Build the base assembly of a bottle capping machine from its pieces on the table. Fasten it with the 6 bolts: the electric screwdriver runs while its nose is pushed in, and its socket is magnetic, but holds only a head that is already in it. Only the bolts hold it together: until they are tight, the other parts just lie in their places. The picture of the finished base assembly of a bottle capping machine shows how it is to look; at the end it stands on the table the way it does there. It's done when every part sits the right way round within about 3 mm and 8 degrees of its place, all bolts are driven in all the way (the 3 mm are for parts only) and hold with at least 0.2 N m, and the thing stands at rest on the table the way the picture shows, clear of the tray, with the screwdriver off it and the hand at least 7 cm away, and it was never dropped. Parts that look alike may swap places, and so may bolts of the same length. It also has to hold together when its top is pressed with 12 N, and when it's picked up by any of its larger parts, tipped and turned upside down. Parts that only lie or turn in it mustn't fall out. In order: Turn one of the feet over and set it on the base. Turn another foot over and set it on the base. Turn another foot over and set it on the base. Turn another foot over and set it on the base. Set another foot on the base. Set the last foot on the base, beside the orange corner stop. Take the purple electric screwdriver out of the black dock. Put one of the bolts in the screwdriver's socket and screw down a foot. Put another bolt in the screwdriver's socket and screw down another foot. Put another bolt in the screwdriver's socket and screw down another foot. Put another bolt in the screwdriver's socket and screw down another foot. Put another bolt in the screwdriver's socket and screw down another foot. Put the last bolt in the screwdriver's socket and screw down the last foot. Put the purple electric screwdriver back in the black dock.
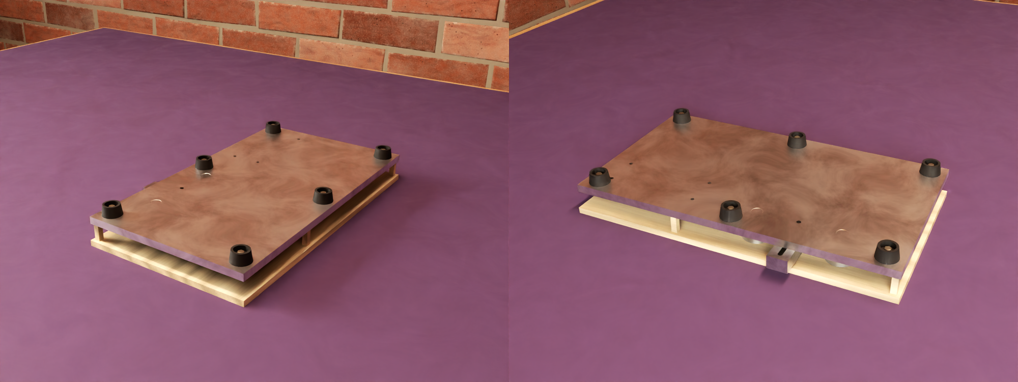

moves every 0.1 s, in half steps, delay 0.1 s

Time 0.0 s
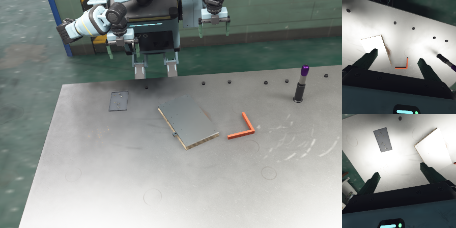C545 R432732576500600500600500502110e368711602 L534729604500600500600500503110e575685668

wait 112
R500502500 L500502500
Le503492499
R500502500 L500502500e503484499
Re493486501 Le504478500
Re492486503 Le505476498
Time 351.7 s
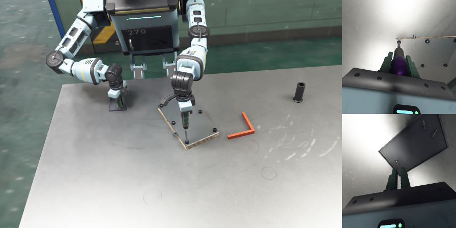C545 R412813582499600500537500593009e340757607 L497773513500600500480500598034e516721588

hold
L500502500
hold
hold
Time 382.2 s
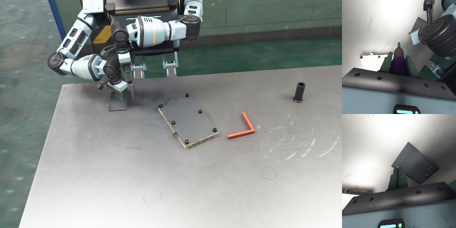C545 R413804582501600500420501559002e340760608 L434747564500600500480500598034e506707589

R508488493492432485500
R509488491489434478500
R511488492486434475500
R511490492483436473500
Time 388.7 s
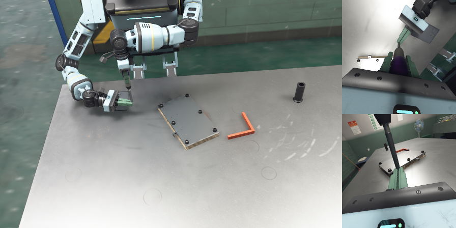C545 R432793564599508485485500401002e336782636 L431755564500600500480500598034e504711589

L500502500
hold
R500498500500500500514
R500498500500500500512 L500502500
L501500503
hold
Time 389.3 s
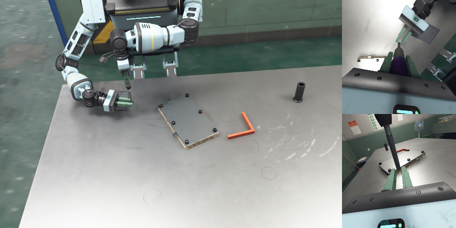C545 R432793564599508485485500401015e336782636 L431755564500600499480501598034e504712589

L500494500
hold
hold
L500488500
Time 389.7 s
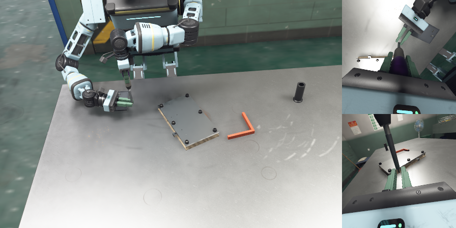C545 R432792564599507485485500401014e336782636 L431755564500600500480500598034e504711589

L502478501
L499474502
L499476502
L500484500
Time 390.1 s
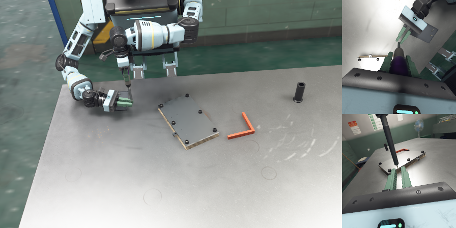C545 R432793564599508485485500401014e336782636 L431752564500600500480500598034e504710589

L500492500
hold
hold
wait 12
R492500503
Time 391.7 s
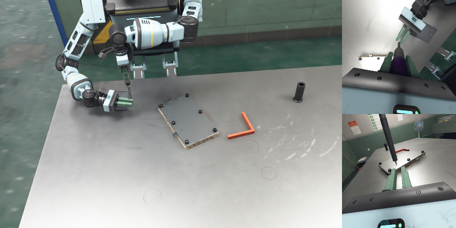C545 R432793564599508485485500401014e336782636 L431750564500600500480500598034e503708589

R480500503500500500496
R465498506502500501500 L502498501
R453498512506500505500 L507500504
R453504521515502519500 L524502510
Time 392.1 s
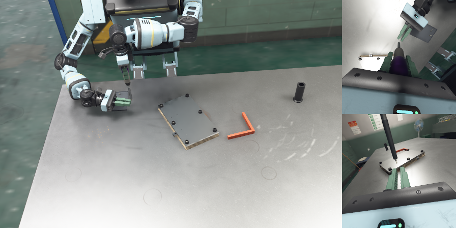C545 R428792564599508485485501401009e334781638 L431750564500600500480500598034e504708589

R467510528525506534500 L543506518
R482516531532508542500 L559508524
R488518532534510543500 L569510527
R486518531533512544500 L573510529
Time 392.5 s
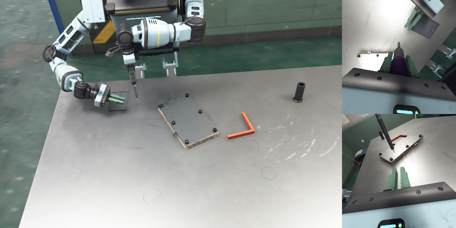C545 R421794569595528485481511403009e322767638 L438751567499600499480501598034e514710589

R486516531531514544500e480436469 L572512531
R487516529530516543500 L571512528
R484516530530518545500 L575514528
R482516534532522551500 L581514531
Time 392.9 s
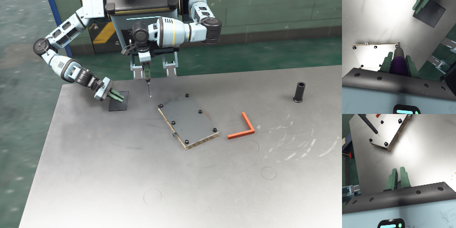C545 R417798577576564487463526411009e317753632 L456754574499600499480501598034e531713590

R482516538530528554500 L586514534
R481516540527532557500 L591514537
R479514541524534558500 L591514537
R478512543521534559500 L591514537e586508552
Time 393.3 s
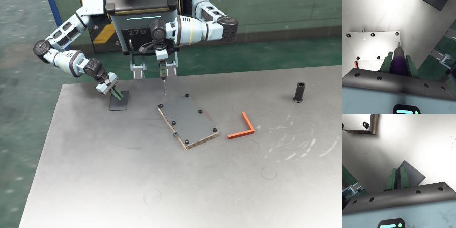C545 R414801584548588492439526425009e321752624 L472757581499600499480501598034e550716597

R479510548516530551500e550504443 L584516533
R480512560511522540500 L573516529
R480514568507514526500 L559518524
R481522576505506512500 L545522517
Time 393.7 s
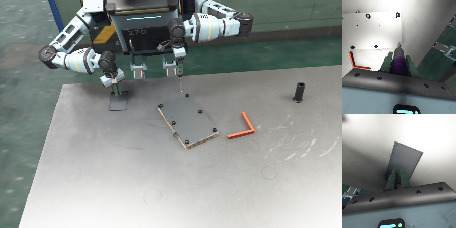C545 R409804594508600497417505445009e330754613 L492761588499600499480500598034e568719609

R485524571e485510524 L533520510
R489528555 L520514508
R492528537 L512508507
R495522522
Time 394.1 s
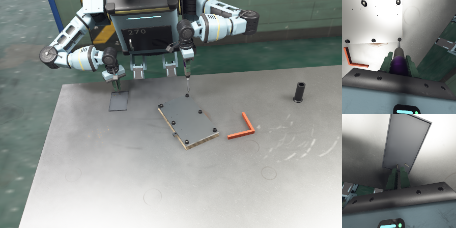C545 R405809610500600499414500449009e328756618 L501766592499600500480500598034e575721616

R497514510
hold
hold
hold
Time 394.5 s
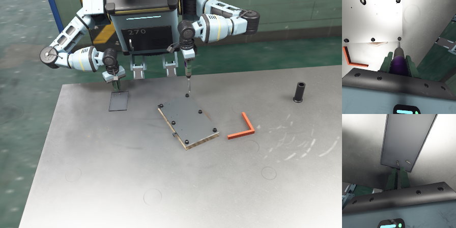C545 R404813613500600500414500448009e327758620 L502767592500600500480500598034e575722617

hold
hold
L500500500
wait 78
L494500499
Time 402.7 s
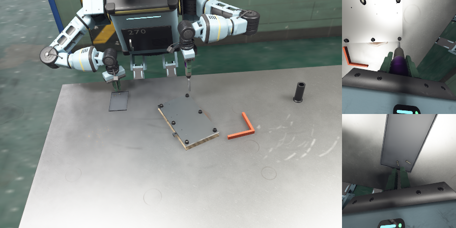C545 R404813613500600500414500448009e327758620 L502767592500600500480500598034e575722617

L488504498
L484508496
L486510497
L492510498
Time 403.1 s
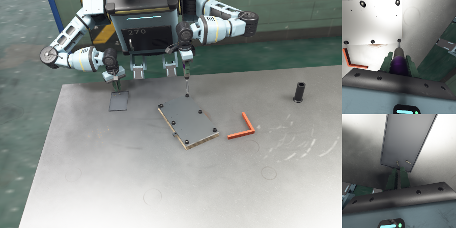C545 R404813613500600500414500448009e327758620 L499768592500600500480500598034e573722615

L498510499
hold
L500500500501500498500
hold
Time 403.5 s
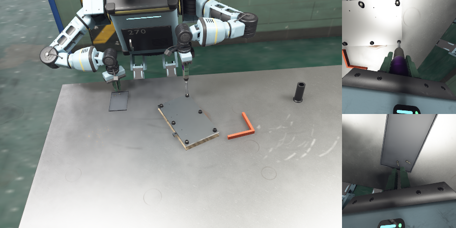C545 R404813613500600500414500448009e327758620 L499770592500600500480500598034e573724614

hold
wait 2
L499498502
L499502502
L499506502
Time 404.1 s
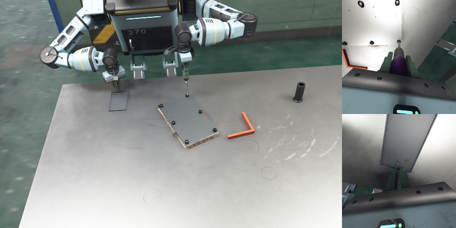C545 R404813613500600500414500448009e327758620 L499770592500600500480500598034e572723614

L501510503
L501512503
L502512501
L502510501
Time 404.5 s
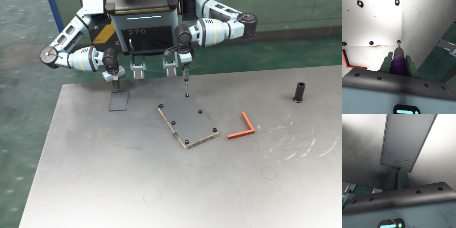C545 R404813613500600500414500448009e327758620 L499772592500600499480501598034e572724614

hold
L500502500
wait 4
L497502501
L497500501
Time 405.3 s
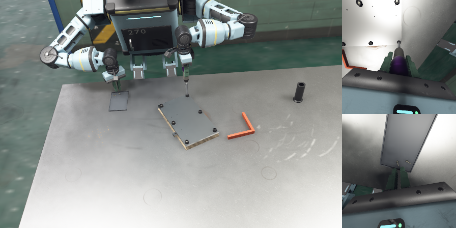C545 R404813613500600500414500448009e327758620 L499773592500600500480500598034e572725614

L496500498
hold
L502500496
L505500496
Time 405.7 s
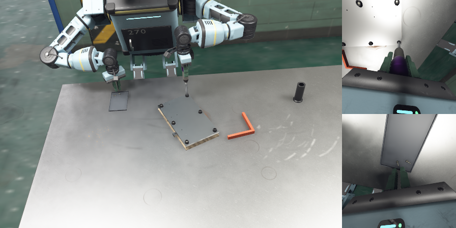C545 R404813613500600500414500448009e327758620 L498773592501600500480500598034e572725613

L505500498
L503500504
hold
L497502505
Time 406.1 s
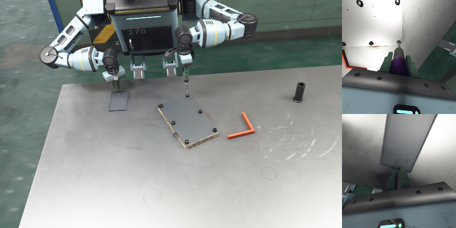C545 R404813613500600500414500448009e327758620 L499773592500600500480500598034e573725614

L496502503
L494502499
L496502495
L499502493
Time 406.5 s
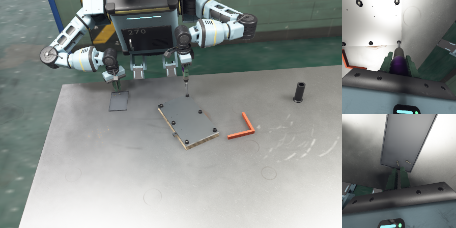C545 R404813613500600500414500448009e327758620 L498773592501600500480500598034e572725613

L503502495
L505502498
L507500504
L505500507
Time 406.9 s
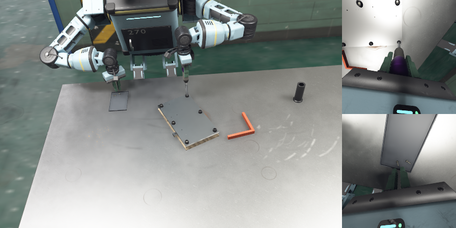C545 R404813613500600500414500448009e327758620 L499773591500600501480499598034e572725614

L498500508
L495500506
L497500501
L501502498
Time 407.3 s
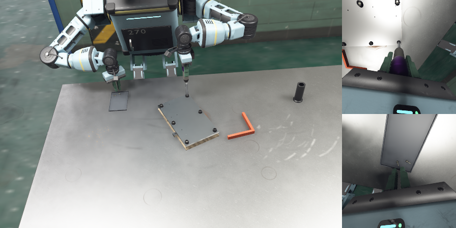C545 R404813613500600500414500448009e327758620 L499773592500600499480501598034e572725614

L501502498
hold
hold
hold
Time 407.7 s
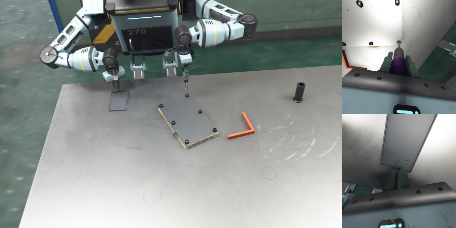C545 R404813613500600500414500448009e327758620 L499773592500600500480500598034e572725614

hold
L500504500
L500508500
L500510500
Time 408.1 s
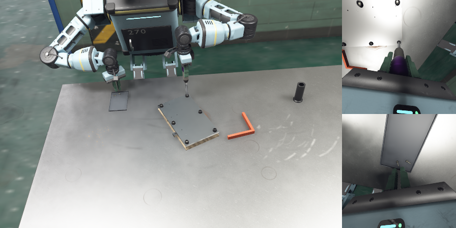C545 R404813613500600500414500448009e327758620 L499773592500600499480501598034e572725614

L500510500
hold
hold
hold
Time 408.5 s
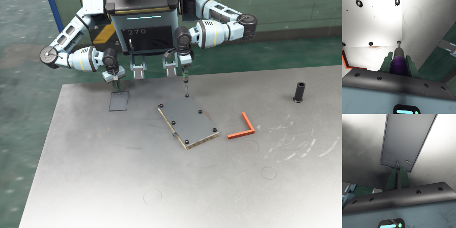C545 R404813613500600500414500448009e327758620 L498774592500600500480500598034e572726614

hold
Le499518502
hold
L500508500
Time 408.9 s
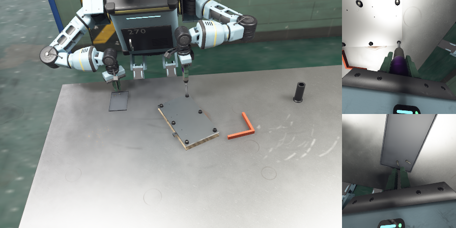C545 R404813613500600500414500449009e327758620 L498774592500600500480500598034e572727614

hold
hold
hold
R503500499500500500506
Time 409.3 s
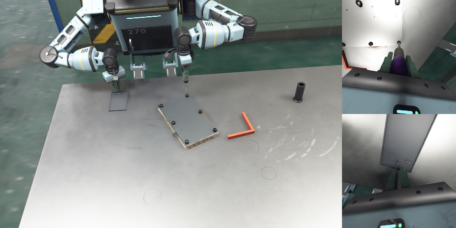C545 R404813613500600500414500448009e327758620 L498774591500600500480500598034e572728614

R504502497 L500508500
R503504495500500500496
R504506493
R506506492
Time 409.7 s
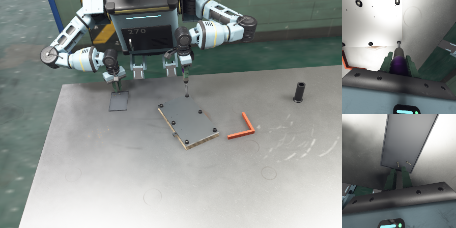C545 R405813613500600500414500449015e328758620 L498774591500600500480500598034e572728614

R508506493
R506506492
R505506491
R505504491
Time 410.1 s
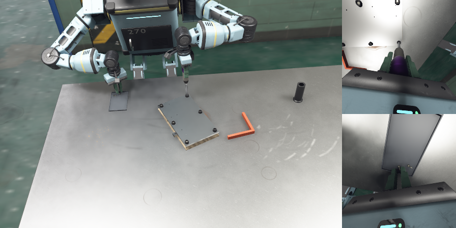C545 R406815611500600500414500448011e329759619 L498774591500600500480500598034e572728614

R505504491
R504506493 L500508500
R502506496
R501508498
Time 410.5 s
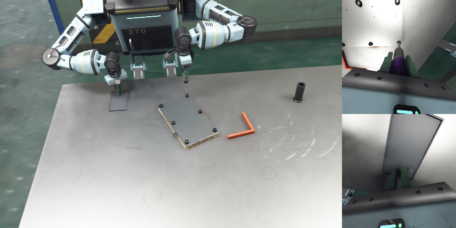C545 R407816609500600500414500448011e330759618 L498775591500600500480500598034e572728614

R501508498
R500510500
R500510500
R500508500
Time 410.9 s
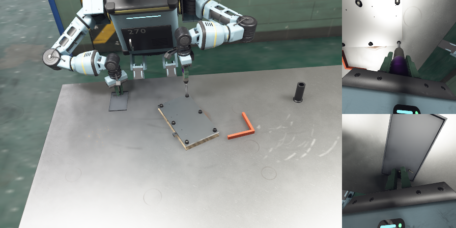C545 R407818609500600500414500448011e330760618 L498775591500600500480500598034e572728614

R500500500
hold
hold
hold
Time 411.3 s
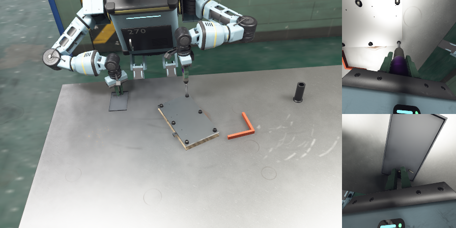C545 R407818609500600500414500448011e330760618 L498775591500600500480500598034e572728614

hold
hold
R501500498500500500497
L500506500
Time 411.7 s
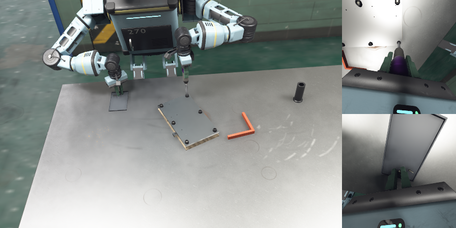C545 R407818609500600500414500448011e330760618 L498775591500600500480500598034e572728614

hold
R500500500500500500497 L500508500
hold
hold
